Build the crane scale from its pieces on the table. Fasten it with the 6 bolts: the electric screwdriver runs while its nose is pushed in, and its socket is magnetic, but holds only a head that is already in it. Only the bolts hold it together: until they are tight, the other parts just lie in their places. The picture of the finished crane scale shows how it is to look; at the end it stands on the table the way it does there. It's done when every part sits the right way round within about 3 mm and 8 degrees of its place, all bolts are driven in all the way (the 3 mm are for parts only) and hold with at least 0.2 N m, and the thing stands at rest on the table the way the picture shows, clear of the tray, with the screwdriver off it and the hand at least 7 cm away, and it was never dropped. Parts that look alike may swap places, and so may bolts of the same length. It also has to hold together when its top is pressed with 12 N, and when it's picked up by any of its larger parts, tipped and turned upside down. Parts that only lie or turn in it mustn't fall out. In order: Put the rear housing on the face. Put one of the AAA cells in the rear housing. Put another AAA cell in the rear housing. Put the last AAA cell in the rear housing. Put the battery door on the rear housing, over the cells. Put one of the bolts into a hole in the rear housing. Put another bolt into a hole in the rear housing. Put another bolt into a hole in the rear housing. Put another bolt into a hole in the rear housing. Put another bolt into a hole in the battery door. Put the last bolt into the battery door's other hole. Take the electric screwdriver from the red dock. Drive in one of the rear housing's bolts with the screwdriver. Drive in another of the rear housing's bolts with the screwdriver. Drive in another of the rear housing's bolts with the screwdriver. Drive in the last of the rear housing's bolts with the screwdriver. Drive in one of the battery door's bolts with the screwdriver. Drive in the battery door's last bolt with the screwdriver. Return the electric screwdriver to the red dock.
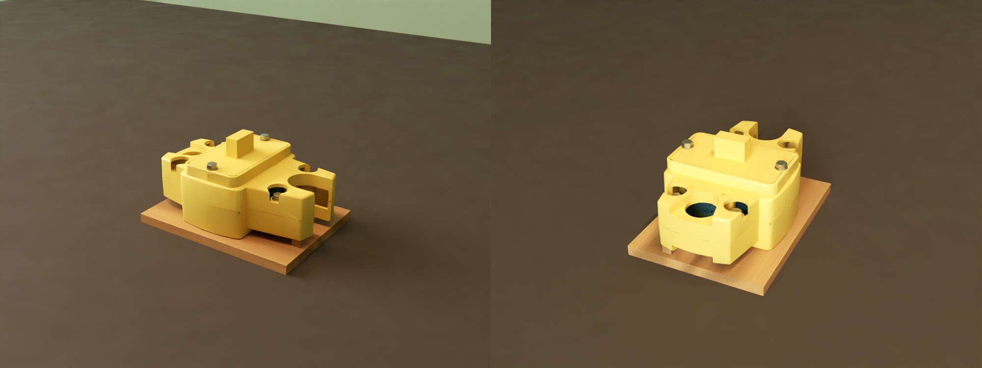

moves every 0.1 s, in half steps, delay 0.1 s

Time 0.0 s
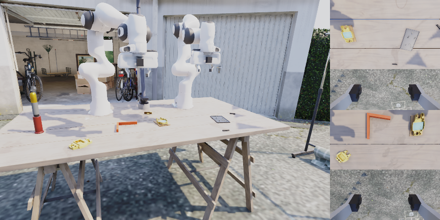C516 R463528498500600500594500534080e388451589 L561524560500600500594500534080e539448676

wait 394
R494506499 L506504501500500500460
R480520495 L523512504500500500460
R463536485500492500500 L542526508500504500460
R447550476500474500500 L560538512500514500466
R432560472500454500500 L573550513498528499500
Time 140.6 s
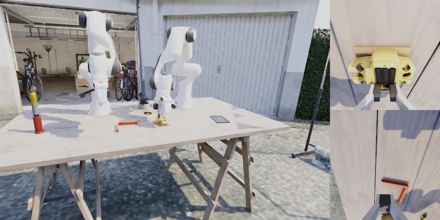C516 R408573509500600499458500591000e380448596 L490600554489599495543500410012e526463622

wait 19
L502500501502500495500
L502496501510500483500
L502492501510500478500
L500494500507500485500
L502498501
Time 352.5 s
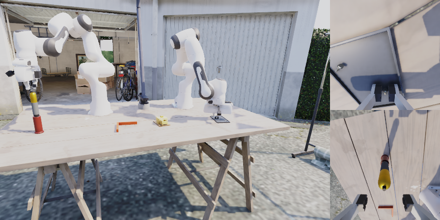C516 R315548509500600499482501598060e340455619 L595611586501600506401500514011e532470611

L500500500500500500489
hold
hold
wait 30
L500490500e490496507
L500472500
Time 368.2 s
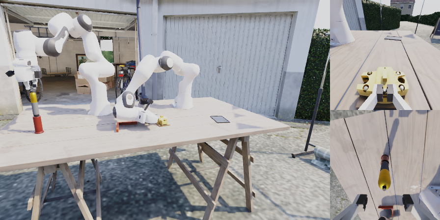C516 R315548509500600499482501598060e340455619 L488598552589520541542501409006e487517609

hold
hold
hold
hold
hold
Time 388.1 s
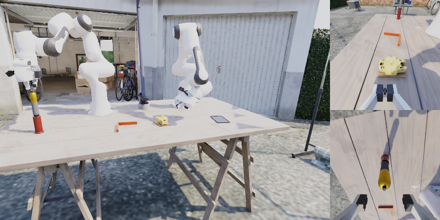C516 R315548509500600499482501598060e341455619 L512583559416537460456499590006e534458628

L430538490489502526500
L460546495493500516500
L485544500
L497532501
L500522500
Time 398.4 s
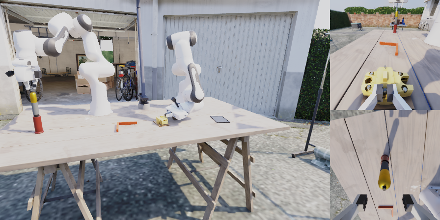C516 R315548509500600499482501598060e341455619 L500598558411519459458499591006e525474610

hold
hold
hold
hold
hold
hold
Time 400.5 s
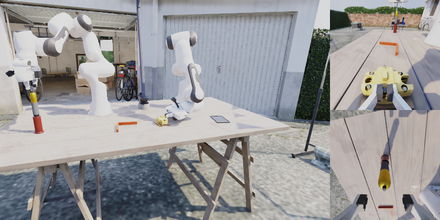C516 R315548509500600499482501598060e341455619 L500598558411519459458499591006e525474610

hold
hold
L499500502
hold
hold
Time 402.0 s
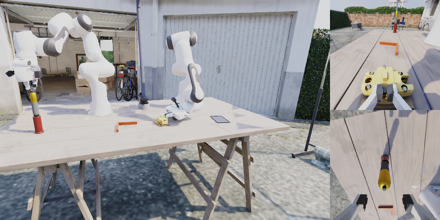C516 R315548509500600499482501598060e341455619 L500598558411519459458499591006e525474610

hold
hold
hold
hold
hold
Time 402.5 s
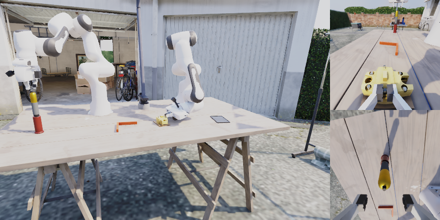C516 R315548509500600499482501598060e341455619 L500598558411519459458499591006e525474610

hold
hold
hold
hold
hold
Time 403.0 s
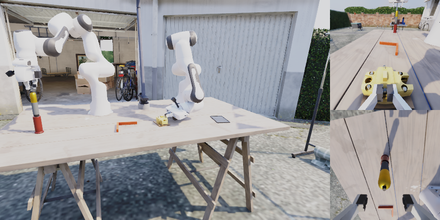C516 R315548509500600499482501598060e341455619 L500598558411519459458499591006e525474610

hold
hold
hold
hold
hold
hold
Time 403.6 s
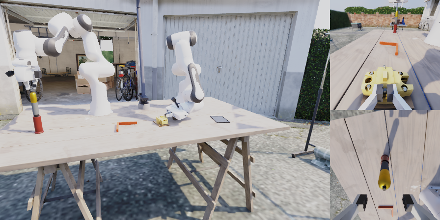C516 R315548509500600499482501598060e341455619 L500598558411519459458499591006e525474610

hold
hold
hold
hold
hold
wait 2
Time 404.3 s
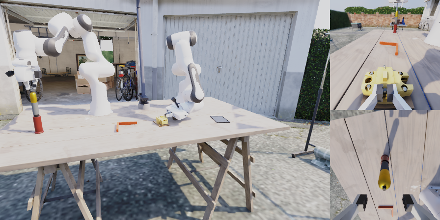C516 R315548509500600499482501598060e341455619 L500598558411519459458499591006e525474610

hold
hold
hold
hold
hold
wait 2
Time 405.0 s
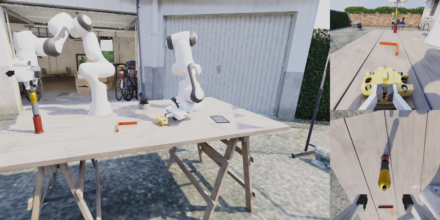C516 R315548509500600499482501598060e341455619 L500598558411519459458499591006e525474610

hold
hold
hold
hold
hold
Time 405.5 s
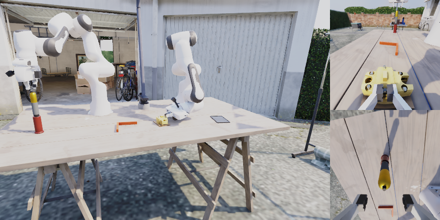C516 R315548509500600499482501598060e341455619 L500598558411519459458499591006e525474610

hold
hold
hold
hold
hold
hold
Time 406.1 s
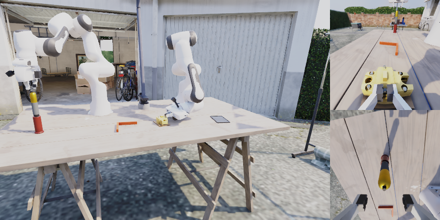C516 R315548509500600499482501598060e341455619 L500598558411519459458499591006e525474610

hold
hold
hold
hold
hold
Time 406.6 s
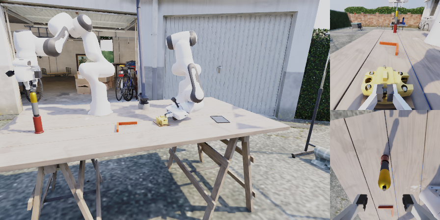C516 R315548509500600499482501598060e341455619 L500598558411519459458499591006e525474610

hold
hold
hold
hold
hold
hold
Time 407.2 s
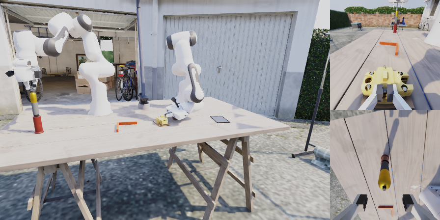C516 R315548509500600499482501598060e341455619 L500598558411519459458499591006e525474610

hold
hold
hold
hold
hold
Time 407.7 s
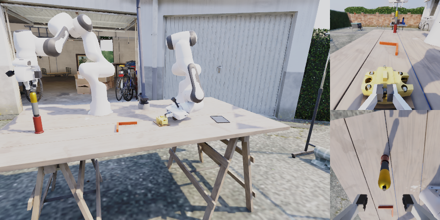C516 R315548509500600499482501598060e341455619 L500598558411519459458499591006e525474610

hold
hold
hold
hold
hold
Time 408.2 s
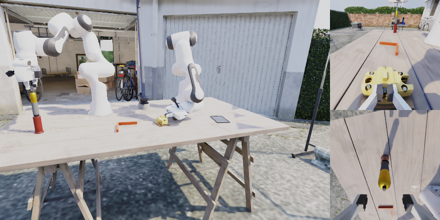C516 R315548509500600499482501598060e341455619 L500598558411519459458499591006e525474610

hold
hold
hold
hold
hold
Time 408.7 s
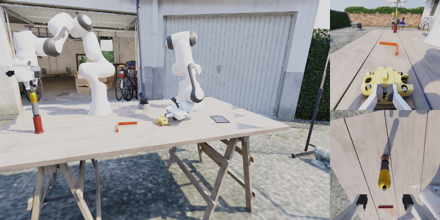C516 R315548509500600499482501598060e341455619 L500598558411519459458499591006e525474610

hold
hold
hold
hold
hold
hold
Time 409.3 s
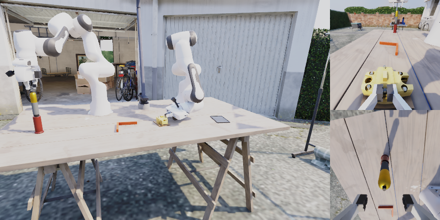C516 R315548509500600499482501598060e341455619 L500598558411519459458499591006e525474610

hold
R500510500
R501524498
R501540498
R501548498 L502500501500500500518
R503548499
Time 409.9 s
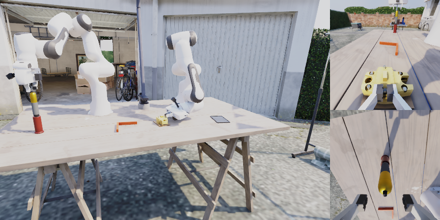C516 R315553509500600500482500598060e341454615 L500598558411519459458499591006e525474610

R501540498
R500532500
R500524500 L500500500
R500516500
R500510500
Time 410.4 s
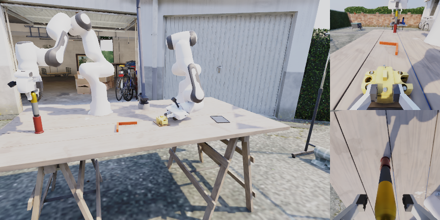C516 R316562508500600500482500598060e343453609 L500599558411519459458499591024e525474610

R500506500 L496500498497500501500
L495500498497500503500
L495502498497500503500
L496504498
L498508499
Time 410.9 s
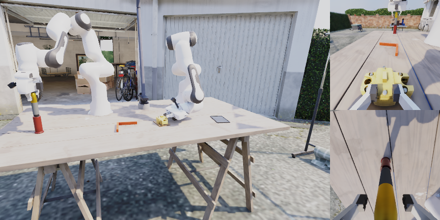C516 R315563508500600499482501598060e343453608 L499599557411517458458500591024e525475609

L500510500500500500500
hold
hold
hold
hold
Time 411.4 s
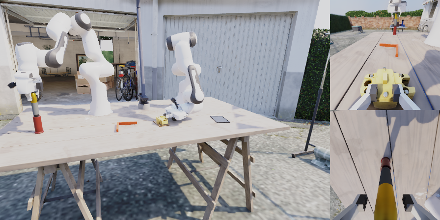C516 R315563508500600499482501598060e343453608 L498599557410516458458500591024e525476608

hold
hold
hold
hold
hold
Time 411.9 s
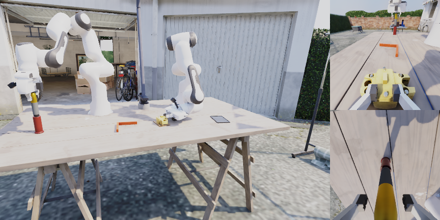C516 R315563508500600499482501598060e343453608 L498599557410516458458500591024e525476608

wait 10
R501504503500500500460
R501504503500500500460
R499504502500500500460
R500504500500500500460
R500504500502500501464
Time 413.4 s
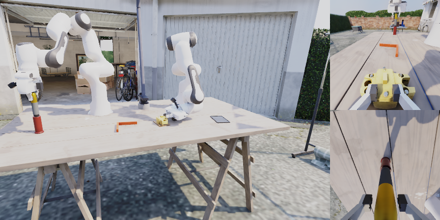C516 R315563509500600499482501598033e343453608 L498599557410516458458500591024e525476608

R501504498500500500500
hold
L502510501
hold
hold
L503510503
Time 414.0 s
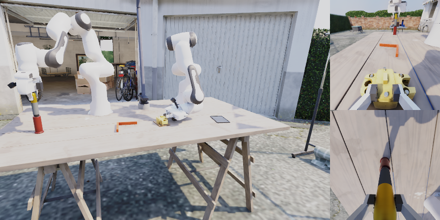C516 R315563509499600501482499598031e343453608 L498599557410516458458500591024e525476608

hold
hold
hold
hold
hold
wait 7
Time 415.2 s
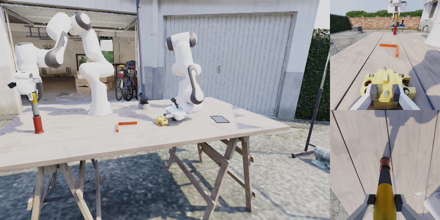C516 R315563509499600501482499598031e343453608 L498599557410516458458500591024e525476608

hold
hold
hold
hold
hold
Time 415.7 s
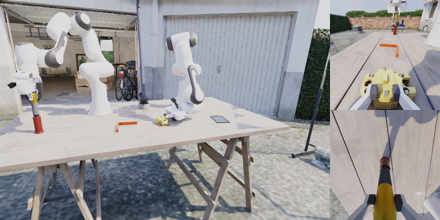C516 R315563509499600501482499598031e343453608 L498599557410516458458500591024e525476608

hold
hold
hold
hold
hold
